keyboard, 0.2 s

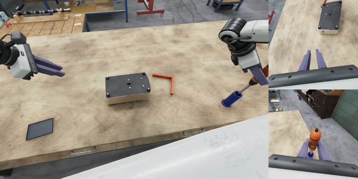R 521 375 322, 74 61 -28, -35 0 -94, 32. L -327 386 373, 31 84 44, 47 26 -84, 22. Base. Head -16 55. Camera 1354, 0 82 58, 100 0 0

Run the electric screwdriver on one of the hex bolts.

R> a10 r17 w3 k1 q2 j2 x32
